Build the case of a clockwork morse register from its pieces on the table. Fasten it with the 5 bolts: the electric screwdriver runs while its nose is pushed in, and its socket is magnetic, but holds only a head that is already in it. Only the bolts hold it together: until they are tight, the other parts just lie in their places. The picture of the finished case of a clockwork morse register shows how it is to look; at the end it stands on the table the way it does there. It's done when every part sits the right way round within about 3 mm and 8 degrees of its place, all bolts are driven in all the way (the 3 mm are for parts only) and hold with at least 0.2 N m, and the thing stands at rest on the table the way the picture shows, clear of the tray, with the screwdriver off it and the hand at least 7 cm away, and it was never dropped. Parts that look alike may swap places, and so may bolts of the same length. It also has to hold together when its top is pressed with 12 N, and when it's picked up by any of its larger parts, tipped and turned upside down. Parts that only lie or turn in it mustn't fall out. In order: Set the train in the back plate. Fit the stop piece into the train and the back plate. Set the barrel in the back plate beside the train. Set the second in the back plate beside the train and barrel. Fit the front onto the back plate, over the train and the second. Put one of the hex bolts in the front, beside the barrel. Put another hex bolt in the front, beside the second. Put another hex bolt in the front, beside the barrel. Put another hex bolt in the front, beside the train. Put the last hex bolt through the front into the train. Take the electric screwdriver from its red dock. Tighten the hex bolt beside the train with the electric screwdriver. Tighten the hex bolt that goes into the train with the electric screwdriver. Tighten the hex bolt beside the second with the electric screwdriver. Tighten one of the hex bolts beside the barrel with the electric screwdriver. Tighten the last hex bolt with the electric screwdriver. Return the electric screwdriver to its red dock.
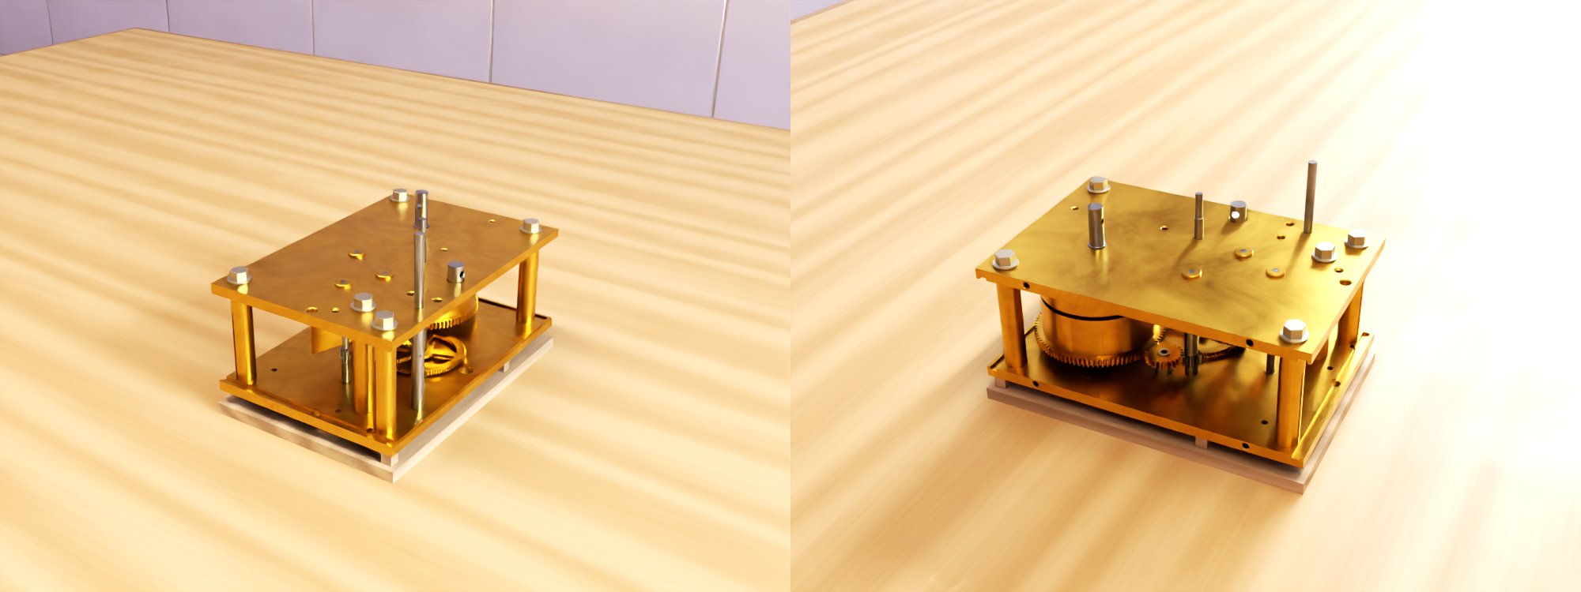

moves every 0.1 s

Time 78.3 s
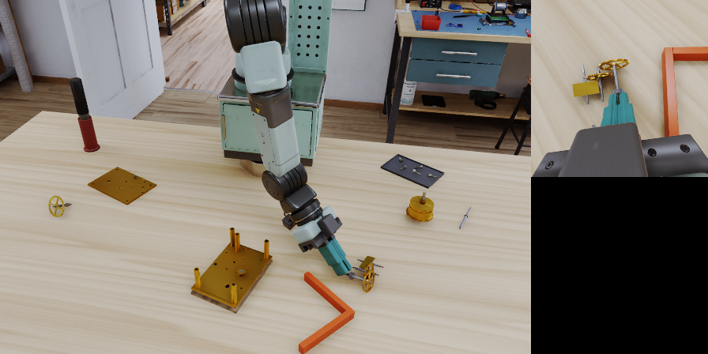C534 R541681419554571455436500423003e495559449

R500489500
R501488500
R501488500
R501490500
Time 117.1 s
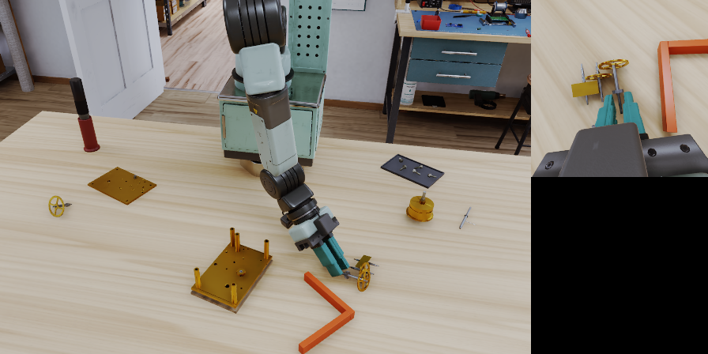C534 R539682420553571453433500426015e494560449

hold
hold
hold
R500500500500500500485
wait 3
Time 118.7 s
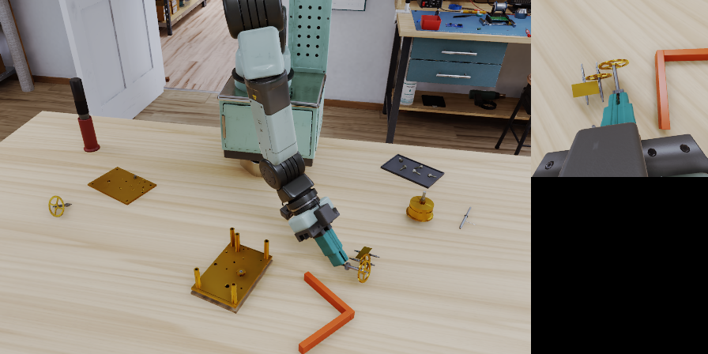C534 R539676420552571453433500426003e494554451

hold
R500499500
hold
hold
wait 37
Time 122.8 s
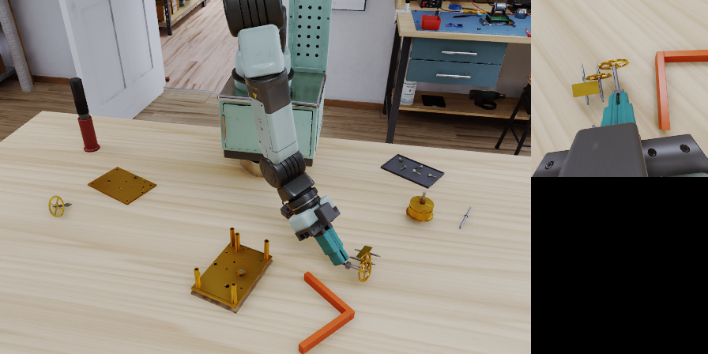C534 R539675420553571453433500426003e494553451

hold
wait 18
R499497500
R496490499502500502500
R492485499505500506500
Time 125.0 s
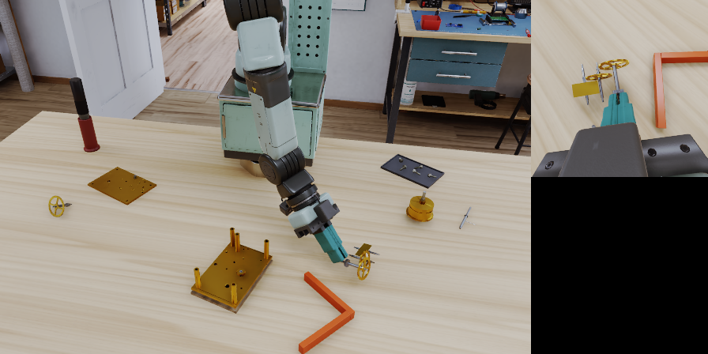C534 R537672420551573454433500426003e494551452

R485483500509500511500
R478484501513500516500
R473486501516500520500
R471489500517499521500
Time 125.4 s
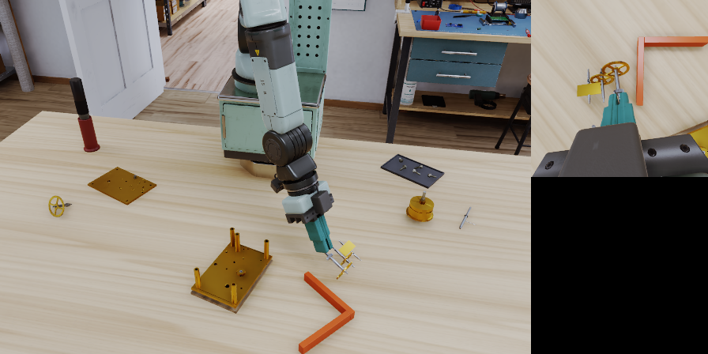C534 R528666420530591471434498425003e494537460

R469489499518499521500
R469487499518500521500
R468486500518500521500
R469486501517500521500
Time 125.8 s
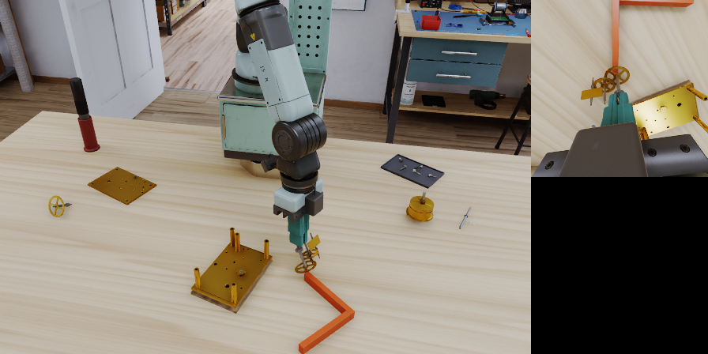C534 R514660420499600497435498424003e489535462

R469486501517500521500
R469485501518499521500
R468484501518499521500
R469484500518499521500
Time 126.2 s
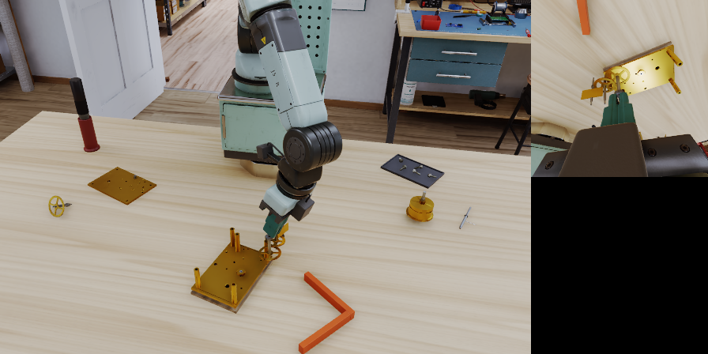C534 R500653421468592523437497423003e494539459

R470483500518499521500
R471484501518500521500
R471485501518500521500
R472492500518499520500
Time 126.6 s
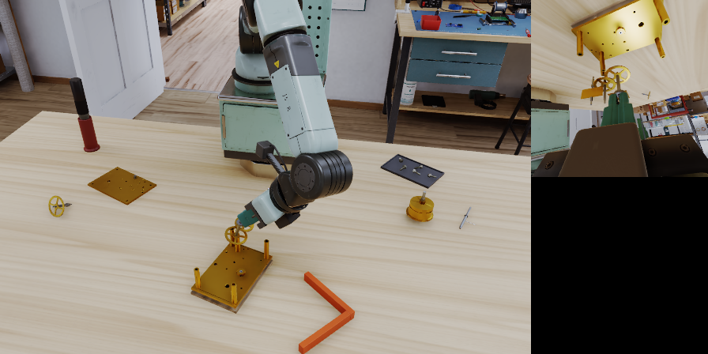C534 R487646421443569545437499422003e501549453

R474504499516499519500
R480516499513500515500
R488524500508500510500
R494529500504499505500
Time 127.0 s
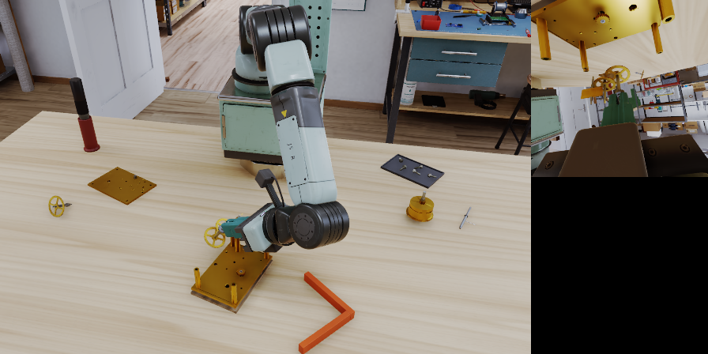C534 R480653420432549554438500422003e505567447

R497530500
R499525500
R500516500
R500508500
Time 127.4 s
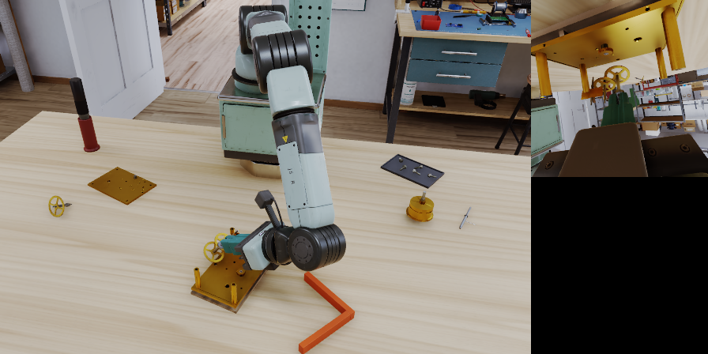C534 R479663420431548554438500421003e506577445

hold
R500501500
hold
hold
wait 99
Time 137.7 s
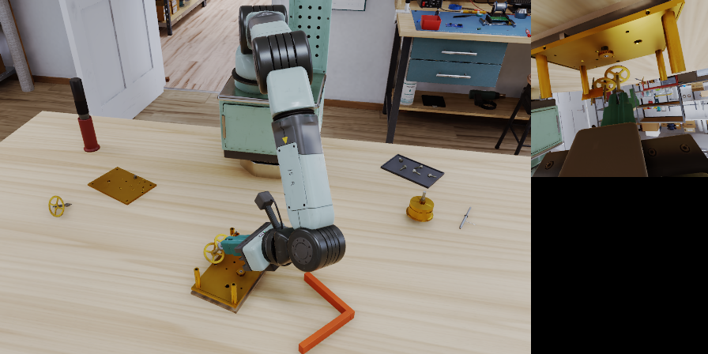C534 R479663420431548554438500421003e506577445

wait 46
R500499499
R500497499
R499492498
R499488496
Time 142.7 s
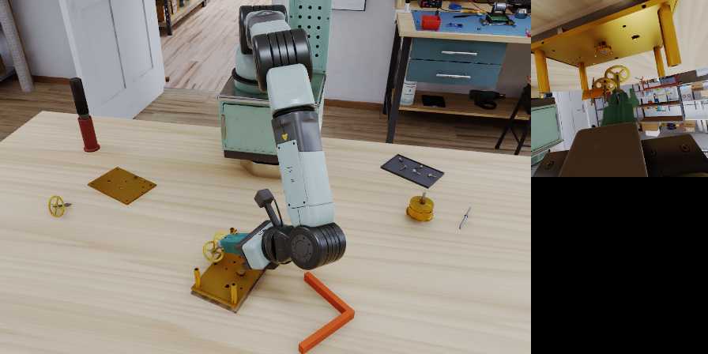C534 R479661420431548554438500421003e506576445

R498486495
R498487495
R499490496
R500494497499501499500
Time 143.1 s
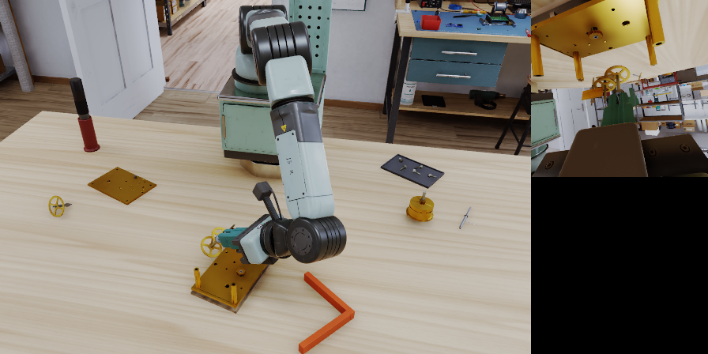C534 R479656418431549554438500422003e506573446

R500498499496502496500
R500501500493502494500
R500503501492503492500
R501503501491504490500e481479505
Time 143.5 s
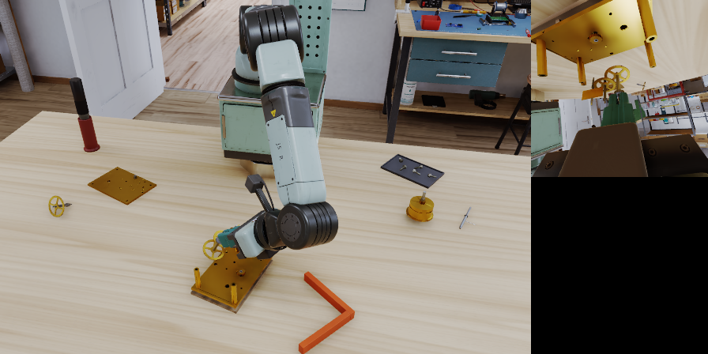C534 R479657418439561551435499424003e502567447

R500502501490505490500
R500502501490505490500
R501502501490505489500
R501502501491505489500
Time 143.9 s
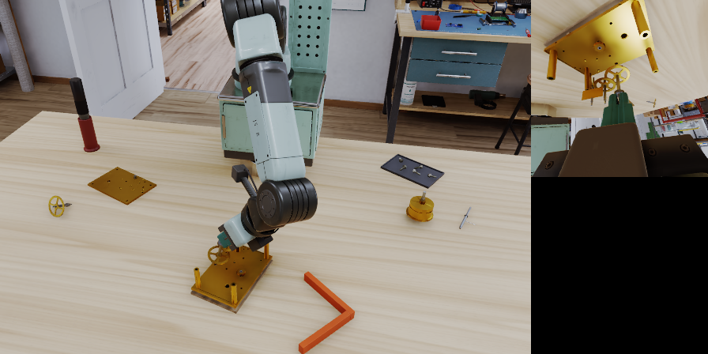C534 R479657418454577545429498430003e494557450

R500501501491505490500
R500501501491505490500
R501502501493504491500
R501503501494504492500
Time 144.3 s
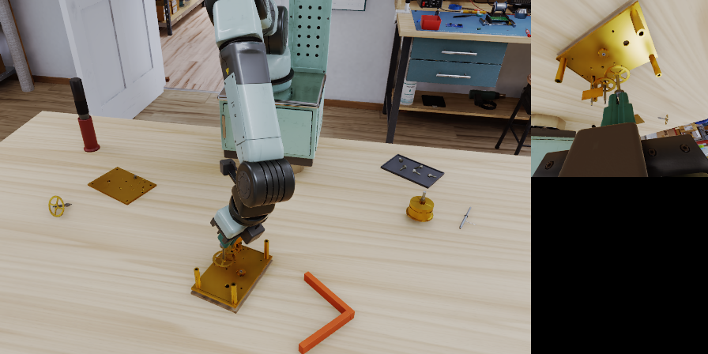C534 R479659419469587537424500435003e486550453

R500505500496503495500
R500508500498501497500
R501509500
R501506500
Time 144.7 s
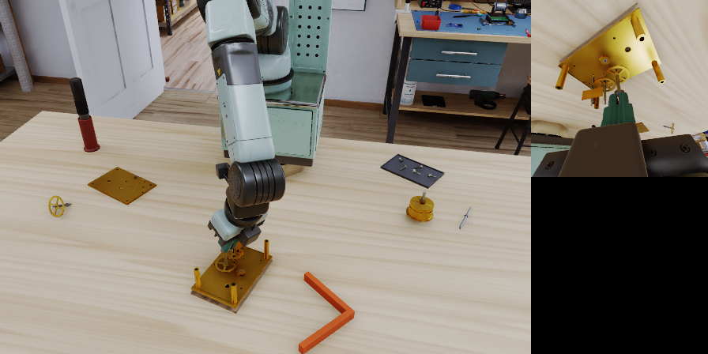C534 R479662419473590535423502436003e483550454

R500503500
R500501500
hold
hold
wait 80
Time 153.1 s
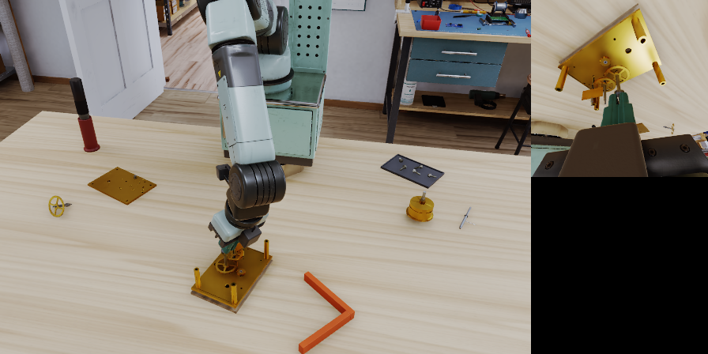C534 R479662419473590535423502436003e483551454

R500500501500501500500
R500501501499501500500
hold
R499501500
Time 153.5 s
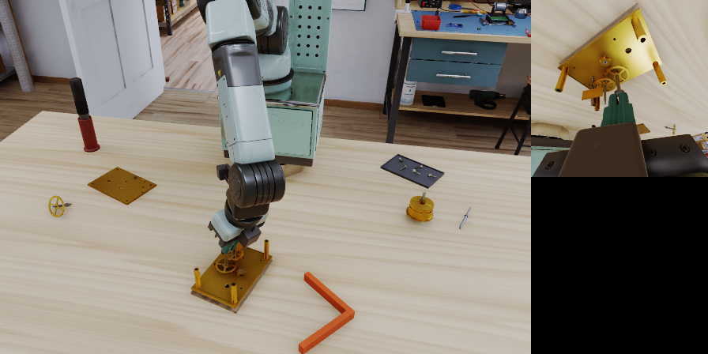C534 R479663419473590534422501437003e483550454

R500502500
R500503500
R500503499
R500502499
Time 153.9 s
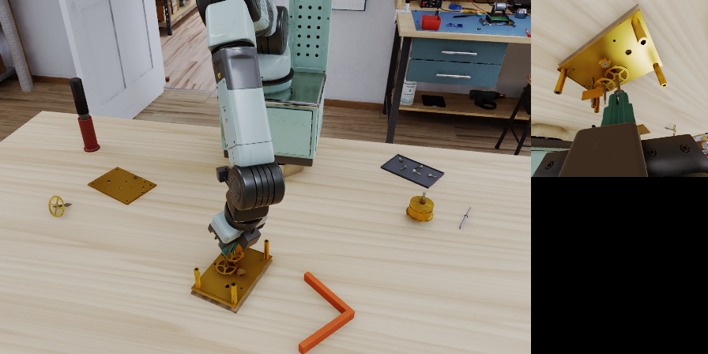C534 R479664419473590535422501437003e483551453

R500502500
R500502500
R500502500
R500502500
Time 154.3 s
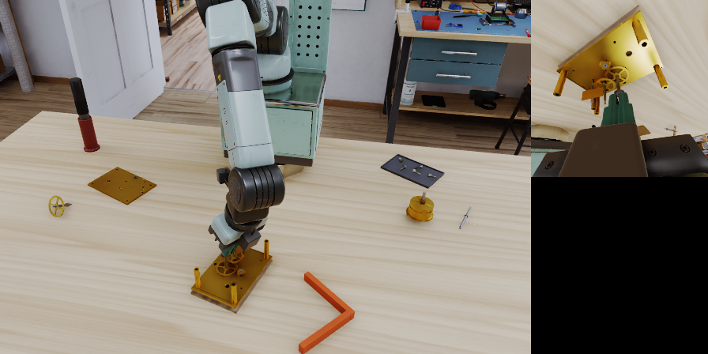C534 R479665419473590535423501437003e483552453

R500502500
hold
R500500500
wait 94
R500500500500500500514
R500500500500500500513
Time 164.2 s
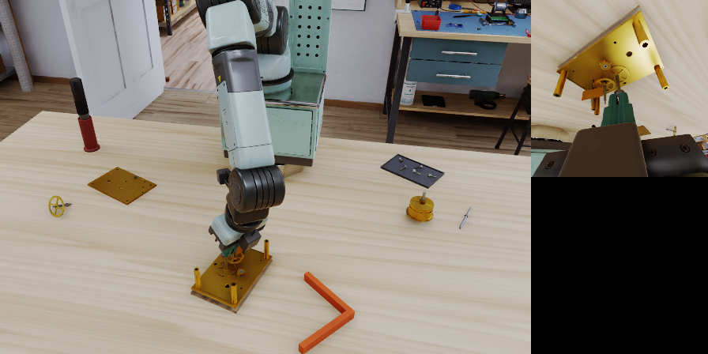C534 R479665419473590535423501437003e483552453

hold
hold
hold
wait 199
R500498500
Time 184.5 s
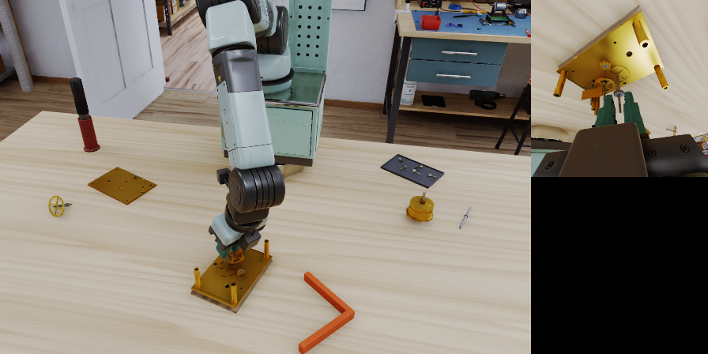C534 R479665419473590535423501437016e483552453

R500494500
R502487500
R505474501500498500500
R513468504499495499500
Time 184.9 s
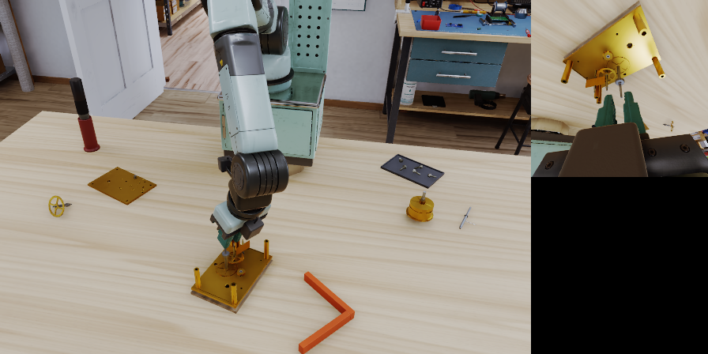C534 R481656419473590534424501435016e484547455

R526476509498491498500
R537487514497487497500
R544496517496484497500
R547501517496483497500
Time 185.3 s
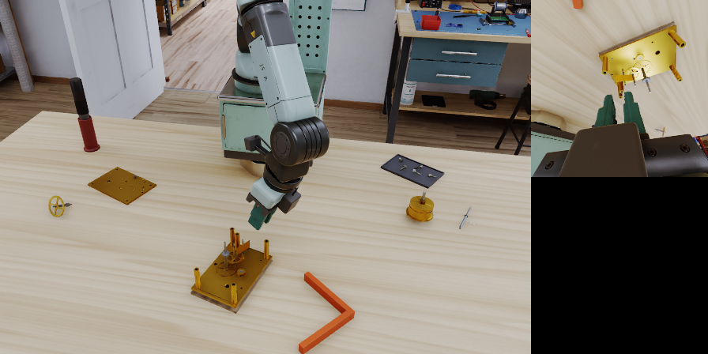C534 R498652426470593523439500421016e491536461

R549501517496482498500
R550500518496481498500
R549502517496482499500
R550503516496482500500
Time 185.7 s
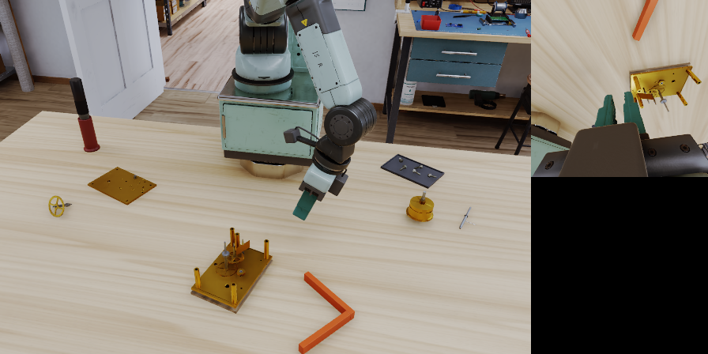C534 R520652433468594508464496407016e504532465

R549504516497482500500e530499505
R549504518497481501500
R549503519497482502500
R550503519497482502503
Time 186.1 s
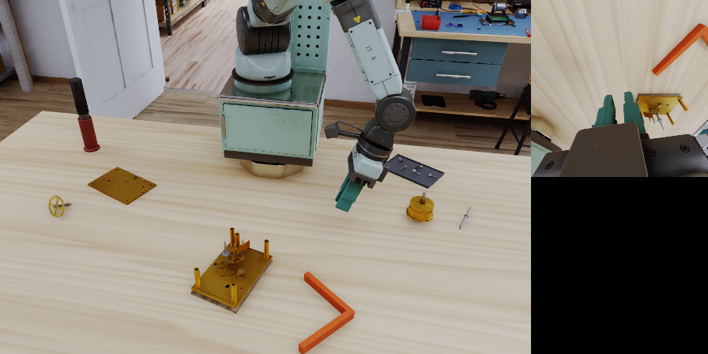C534 R542654441465594494491491401016e520532468

R547502516497482502500
R548502517497481503500
R548502518497482505495
R551503520497482505500
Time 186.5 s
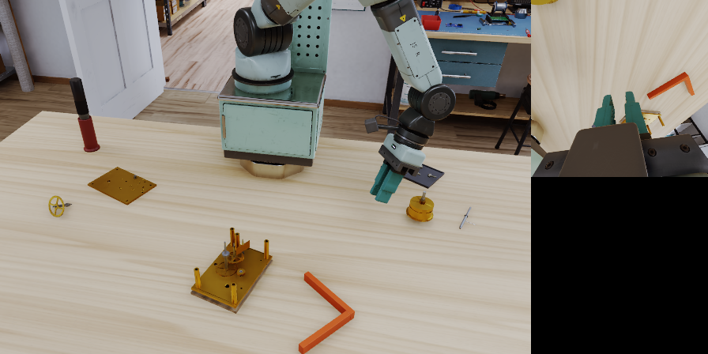C534 R563655449464591480520487403018e536535473

R551503519497482505500
R550502518497482506500
R549502517497483507500
R549502517497483507500e534522515
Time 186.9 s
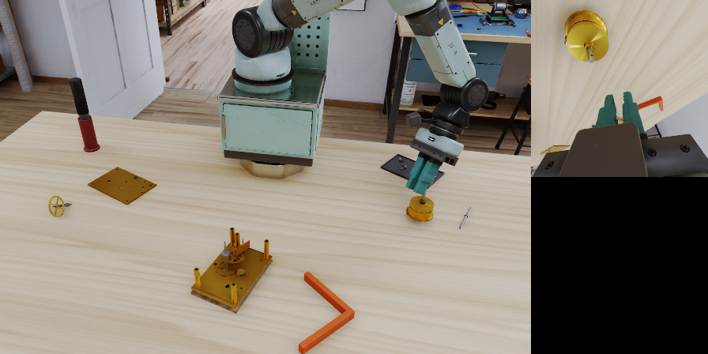C534 R585656457462586466546486413014e553542480

R549502518497483508500
R549502518498483509500
R548502518498484509500
R547502518497484510500
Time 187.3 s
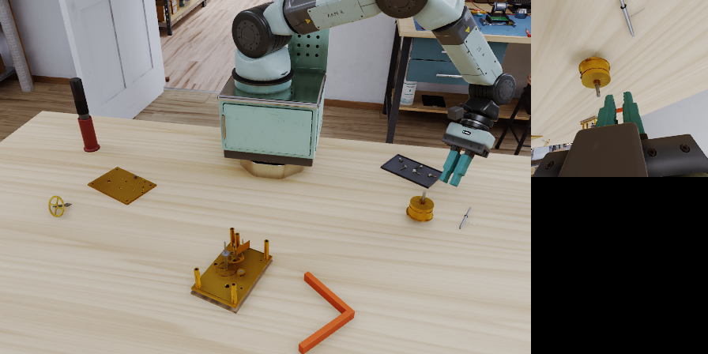C534 R607656465461579454568492428014e568553488

R547503517497485510500
R544506516498486509500
R534514512498489507500
R522524507498493505500
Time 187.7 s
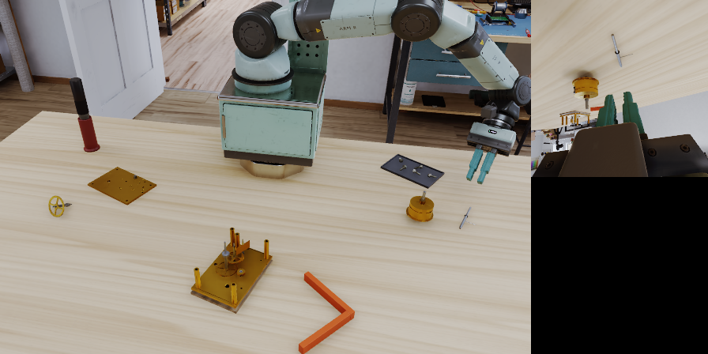C534 R624661471460573444581499441014e580569500

R509531502
R502533500500499500500
R500532500
R500528500
